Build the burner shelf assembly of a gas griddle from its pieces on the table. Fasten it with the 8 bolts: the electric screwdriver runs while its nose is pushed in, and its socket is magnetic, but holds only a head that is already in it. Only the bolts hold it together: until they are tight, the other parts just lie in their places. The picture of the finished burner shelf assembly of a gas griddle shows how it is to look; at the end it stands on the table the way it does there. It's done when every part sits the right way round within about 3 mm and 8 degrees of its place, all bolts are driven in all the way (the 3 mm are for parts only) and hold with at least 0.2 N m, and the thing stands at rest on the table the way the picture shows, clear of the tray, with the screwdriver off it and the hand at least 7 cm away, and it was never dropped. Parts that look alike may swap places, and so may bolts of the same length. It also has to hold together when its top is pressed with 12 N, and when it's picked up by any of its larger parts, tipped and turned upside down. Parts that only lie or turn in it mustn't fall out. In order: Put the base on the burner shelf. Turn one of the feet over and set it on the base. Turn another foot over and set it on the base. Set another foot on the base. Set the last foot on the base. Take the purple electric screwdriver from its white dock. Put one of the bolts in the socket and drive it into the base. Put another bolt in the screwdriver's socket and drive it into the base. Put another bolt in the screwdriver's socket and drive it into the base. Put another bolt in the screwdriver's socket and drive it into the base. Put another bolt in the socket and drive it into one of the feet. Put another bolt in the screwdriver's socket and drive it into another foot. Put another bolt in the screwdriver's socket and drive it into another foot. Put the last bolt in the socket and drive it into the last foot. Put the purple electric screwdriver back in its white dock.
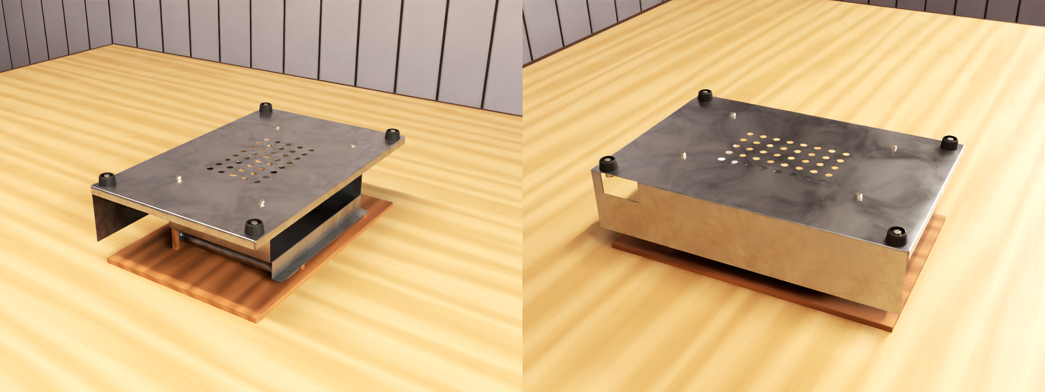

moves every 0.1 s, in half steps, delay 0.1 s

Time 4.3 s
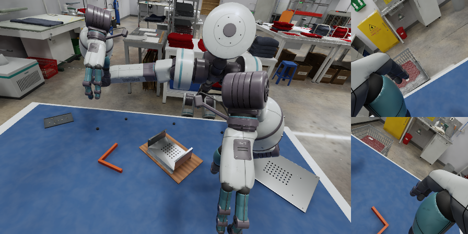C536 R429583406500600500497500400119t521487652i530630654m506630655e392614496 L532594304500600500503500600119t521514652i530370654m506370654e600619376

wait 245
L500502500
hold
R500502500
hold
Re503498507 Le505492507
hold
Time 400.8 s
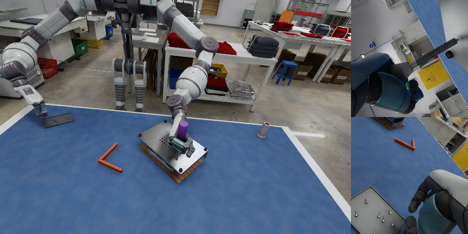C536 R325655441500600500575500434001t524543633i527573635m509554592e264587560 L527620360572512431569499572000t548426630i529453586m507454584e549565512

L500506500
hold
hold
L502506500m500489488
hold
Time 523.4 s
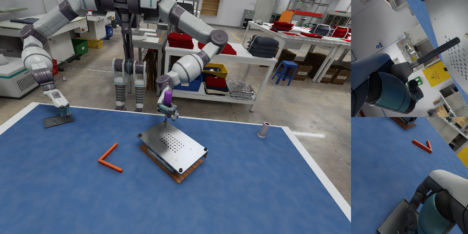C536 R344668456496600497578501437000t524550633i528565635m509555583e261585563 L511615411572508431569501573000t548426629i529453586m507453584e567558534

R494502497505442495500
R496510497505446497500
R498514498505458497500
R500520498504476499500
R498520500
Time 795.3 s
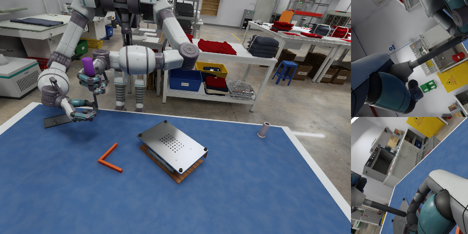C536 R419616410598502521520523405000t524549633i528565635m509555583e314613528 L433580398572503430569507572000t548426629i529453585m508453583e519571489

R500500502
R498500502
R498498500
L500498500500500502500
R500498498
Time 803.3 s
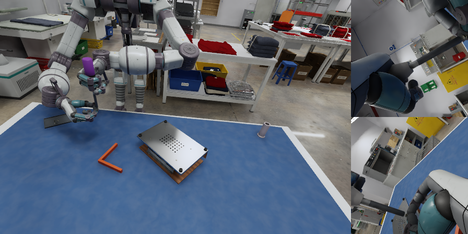C536 R419617410598502521520523405000t523549633i528564635m509555583e314614528 L433580398572503430569508572000t548426629i529453586m508453584e519571489

hold
hold
hold
hold
Rt502503498
hold
hold
hold
Lm500490489
Li502490485
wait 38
R500498500
R500496500
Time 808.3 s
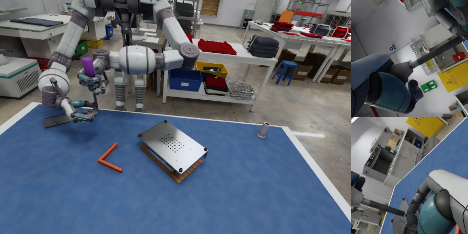C536 R419617410598502521520523405000t524549633i528564635m509555583e314614528 L433580398572503430569508572000t548426629i529453585m508453583e519571489

hold
R500496500
R500496502
hold
hold
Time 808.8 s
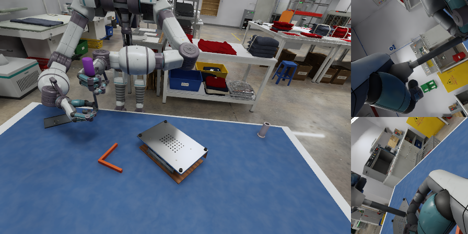C536 R419616410598502521520523405000t524549633i528564635m509555583e314613528 L433580398572503430569508572000t548426629i529453585m508453583e519571489

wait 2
R498498500
R498498498
R500498498
Li502490486
R502500500
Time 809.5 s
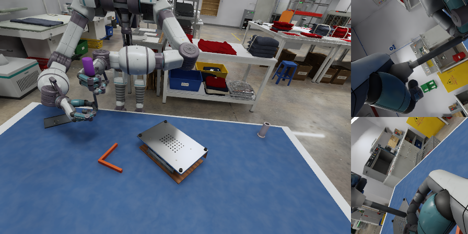C536 R418616410598502521520523405000t524549633i528564635m509555583e314613528 L433580398572503430569508572000t548426629i529453585m508453583e519571489

R502500502
R501498504
R499498504
R498498502
hold
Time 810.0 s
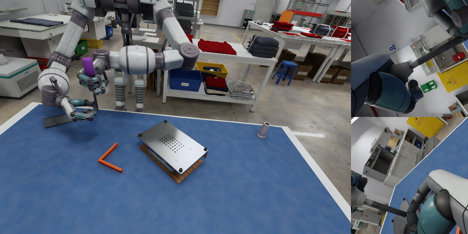C536 R419616410598502521520523405000t524549633i528564635m509555583e314613528 L433580398572503430569508572000t548426629i529453585m508453584e519571489

R498498500
R498498498
R500498498
R502498500
Rt501503499
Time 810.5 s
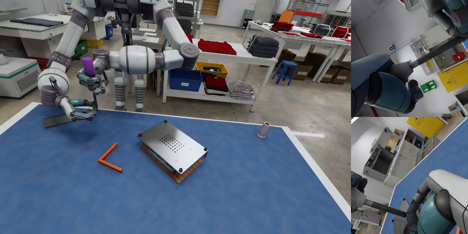C536 R418616410598502521520523405000t524549633i528564635m509555583e314613528 L433580398572503430569508572000t548426629i529453585m508453584e519571489

R500498502
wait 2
R500500500
R500502500
Li502491485
R500502500
hold
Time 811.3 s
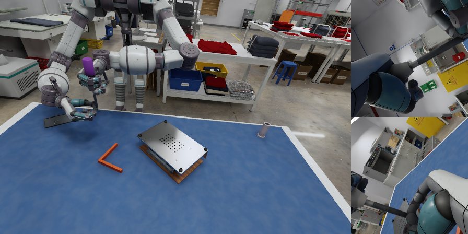C536 R419616410598502521520523405000t524549633i528564636m509555583e314613528 L433580398572503430569508572000t548426629i529453585m508453583e519571489

Rt500503498
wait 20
Li501490486
hold
hold
hold
hold
hold
hold
hold
Lm501490488
Li502490485
hold
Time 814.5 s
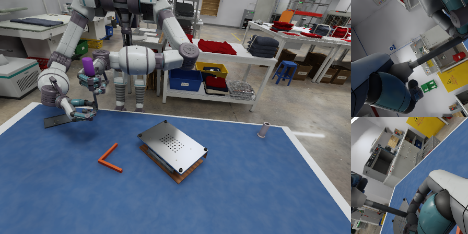C536 R419616410598502521520523405000t524549633i528564635m509555583e314613528 L433580398572503430569508572000t548426629i529453585m508453583e519571489

hold
hold
Lm500490489
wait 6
R500502502t500502499
Rt500501500i500499500
Rt500499500i500501500
hold
Rt500498500i500501500
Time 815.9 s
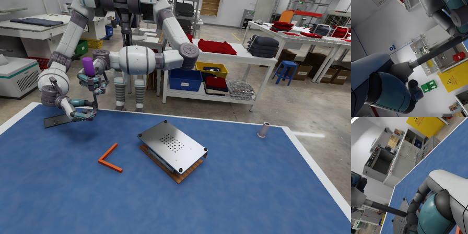C536 R419616410598502521520523405000t524548633i528565636m509555583e314613528 L433580398572503430569508572000t548426629i529453585m508453583e519571489

Ri500502500
Rt500496500i499504500
R500498500t500495500i499508500m500500503
Rm500499506
Rt500499500m500500507 Lm500490489
